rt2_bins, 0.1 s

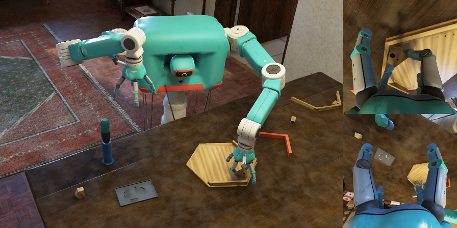R 433 -244 358, 0 0 -100, 0 100 0, 126, tips 0 -73 123, 72 0 123, 0 72 123, -72 0 123. L 576 165 51, -1 0 -100, 43 -90 0, 34, tips 0 23 123, 75 0 122, 0 -24 122, -75 0 122. Base. Camera 1599 -329 1104, -80 16 -58, 16 99 4

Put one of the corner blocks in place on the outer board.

0 128 128 128 128 128 128 0 128 128 128 128 128 128 128 128 128 128 128 128 128 128 127 128 128 130 215 128 128 128 128 128 128 128 128 128 128 128 128 128 128 128
